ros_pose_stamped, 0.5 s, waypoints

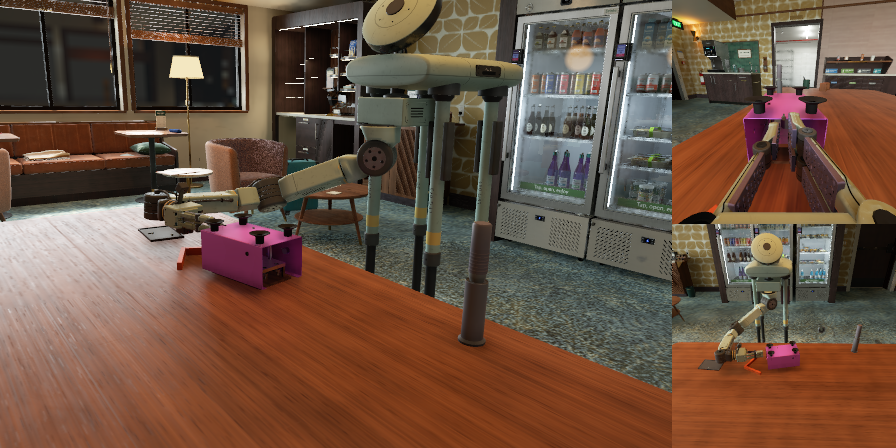R 769 -1 99, -21 98 -4, 98 21 0, 10. Base. Camera 1324 1181 419, -61 -76 -24, -78 62 2
pose: {position: {x: 0.7688, y: -0.0015, z: 0.0986}, orientation: {x: -0.452, y: -0.561, z: -0.436, w: 0.539}}
gripper: {position: 0.0104}
base: {forward: 0.0000, left: 0.0000, turn_left: 0.000}

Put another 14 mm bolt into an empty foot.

pose: {position: {x: 0.7642, y: 0.0182, z: 0.0991}, orientation: {x: -0.452, y: -0.561, z: -0.436, w: 0.539}}
base: {forward: -0.0001, left: -0.0002, turn_left: 0.000}
